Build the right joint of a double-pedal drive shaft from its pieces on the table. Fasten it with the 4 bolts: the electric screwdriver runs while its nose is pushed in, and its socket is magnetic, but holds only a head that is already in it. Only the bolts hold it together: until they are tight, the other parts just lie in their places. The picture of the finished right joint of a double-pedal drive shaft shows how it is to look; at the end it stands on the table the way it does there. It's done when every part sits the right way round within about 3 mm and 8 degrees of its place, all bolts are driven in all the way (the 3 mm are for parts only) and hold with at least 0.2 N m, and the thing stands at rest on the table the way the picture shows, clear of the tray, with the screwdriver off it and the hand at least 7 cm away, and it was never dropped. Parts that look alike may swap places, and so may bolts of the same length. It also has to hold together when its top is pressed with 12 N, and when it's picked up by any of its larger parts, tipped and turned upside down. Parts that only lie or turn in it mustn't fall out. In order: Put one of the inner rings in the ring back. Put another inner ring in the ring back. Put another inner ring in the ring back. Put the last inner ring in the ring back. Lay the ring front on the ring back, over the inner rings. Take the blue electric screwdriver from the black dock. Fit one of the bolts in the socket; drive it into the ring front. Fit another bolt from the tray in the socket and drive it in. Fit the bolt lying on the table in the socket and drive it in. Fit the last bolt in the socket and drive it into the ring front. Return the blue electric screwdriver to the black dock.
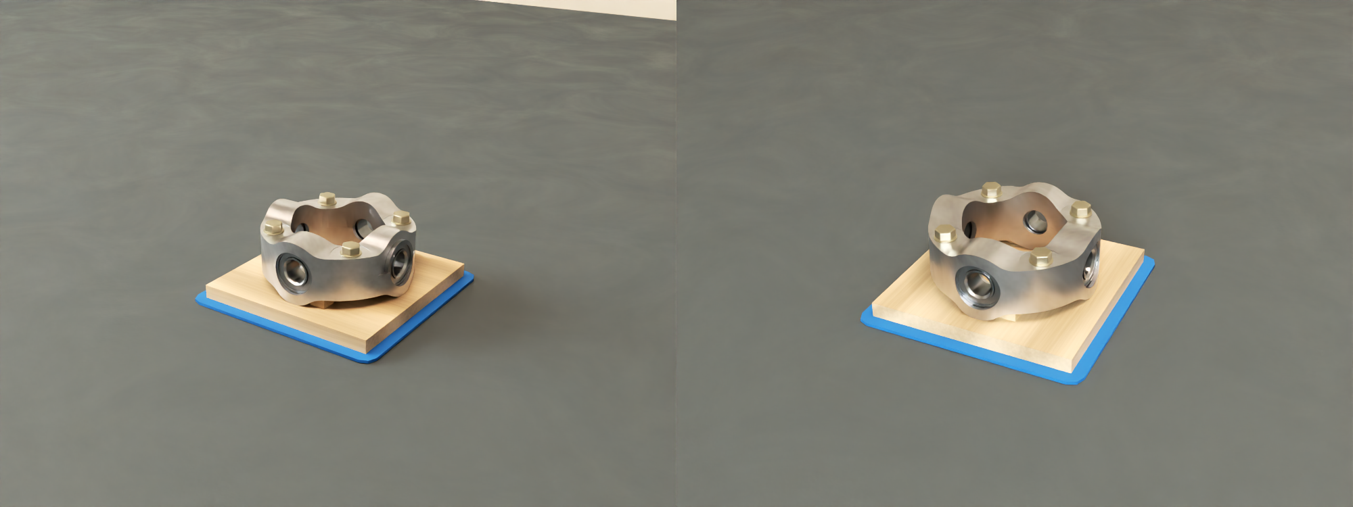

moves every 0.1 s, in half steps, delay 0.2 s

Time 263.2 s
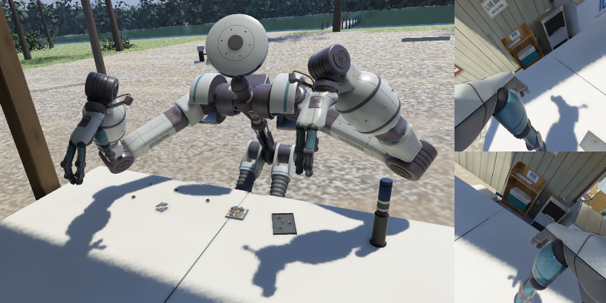C523 R390597470500600501456501410119t521487652i530630654m506630655e370628563 L545588443501600500545499589119t521514652i530370654m506370654e636614481

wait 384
R500498500 L500498500
R500488500 L500490500e507484503
R500476502e504478501 L500476502e509468507
R500464502e507466503 L502464502e509456509
R500456502e507458503 L502456502e509450509
R502448500e506452501 L500450500e507444509
R500440500498500500500e508444501 L500440500498500500500e507436509
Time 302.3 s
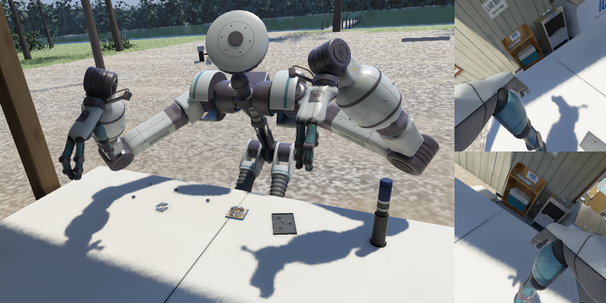C523 R389592471501600501455501410119t521487652i530630654m506630655e371623563 L545583443501600500545499589119t521514652i530370654m506370654e637608482

R500434500e510438502 L500434500e505432509
R500428500e512432502 L500428502e503428510
R500426500e517426504 L500426502e502426512
R500426500e520426509 L500426500e500426514
R500428500e524426513 L500428500e498428516
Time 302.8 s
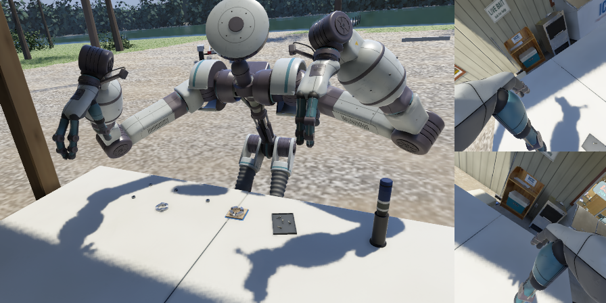C523 R390575471500600500456500410119t521487652i530630654m506630655e372608562 L545567443501600500545500589119t521514652i530370654m506370654e639590482

R500430500e527426516 L500432500e499430520
R502438500e531430520 L500436500e500436524
R500446500e536438523 L500446500e498444525
R500458500e538448525 L498456498e496454527
R500470498e540460526 L498468498e496464527
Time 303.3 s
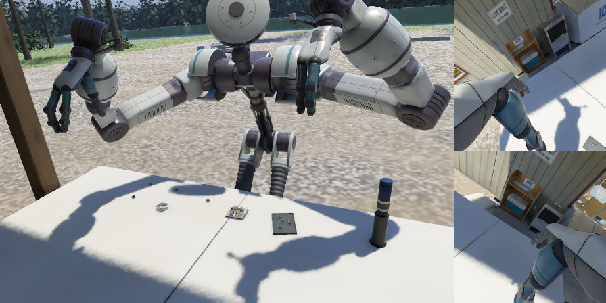C523 R390556471500600500455500410119t521487652i530630654m506630655e372589561 L545548443501600500545500589119t521514652i530370654m506370654e640571483

R500484498e540472524 L498480498e494478525
R500496498502500500500e538486523 L499494496502500500500e493492521
R500504498e533494517 L500504498e492500517
Re522496515
Le495500507
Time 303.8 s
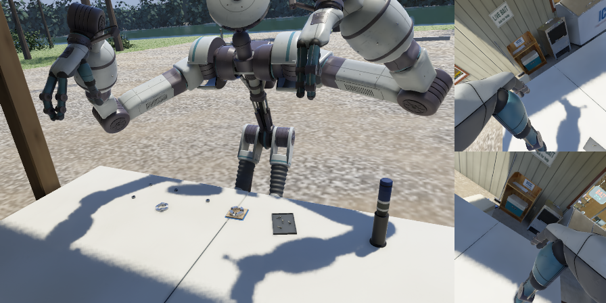C523 R390549471501600500456501410119t521487652i530630654m506630655e377582564 L545540443500600500545500589119t521514652i530370654m506370654e640562486

hold
L498502500
hold
hold
R500498502 B499501500
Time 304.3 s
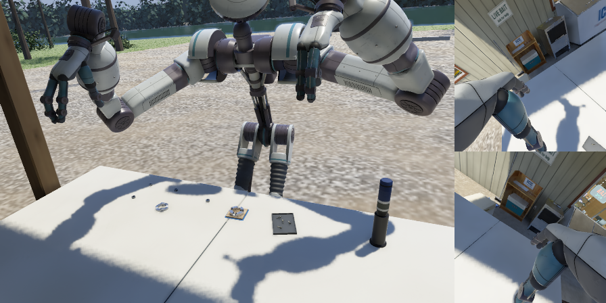C523 R389550470501600501456501410119t521487652i530630654m506630655e378581565 L545541443501600500545499589119t521514652i530370654m506370654e640562487

B494506500
B487514500
B481522500
B475527500
B472531500
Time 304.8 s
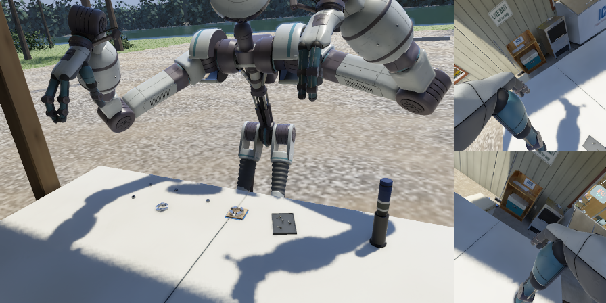C523 R393551472501600501456501410119t521487652i530630654m506630655e385581567 L548541444501600501545499589119t521514652i530370654m506370654e646562489

B471532500
B472530500
L496500499 B476526500
B481521500
B488514500
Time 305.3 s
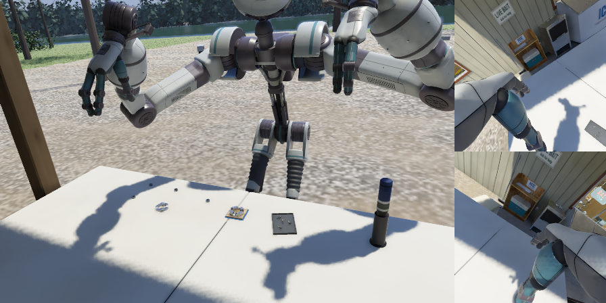C523 R414550477501600501456501410119t521487652i530630654m506630655e402581572 L570541450500600500545499589119t521514652i530370654m506370654e664562494

hold
hold
hold
hold
hold
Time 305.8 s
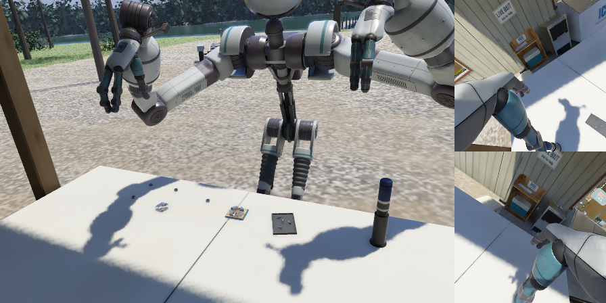C523 R422550479500600501456501410119t521487652i530630654m506630655e410581574 L577541452500600500545499589119t521514652i530370654m506370654e672562496

hold
hold
hold
hold
hold
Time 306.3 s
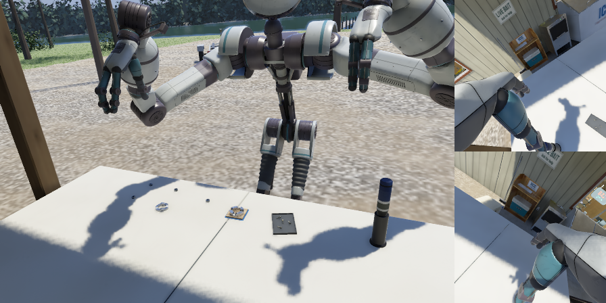C523 R422550480501600501456501410119t521487652i530630654m506630655e410581574 L578541452500600500545499589119t521514652i530370654m506370654e672562496

hold
hold
hold
hold
hold
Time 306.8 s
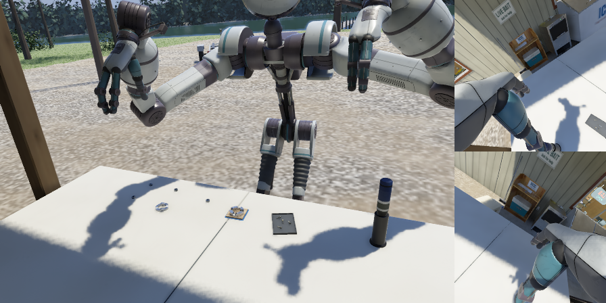C523 R422550480501600501456501410119t521487652i530630654m506630655e410581574 L577541452501600500545499589119t521514652i530370654m506370654e672562496

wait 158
Rm500499500
Ri498500500m500485501
Ri495500500m500447484
Ri493500499m502430455
Ri494500499m503446446
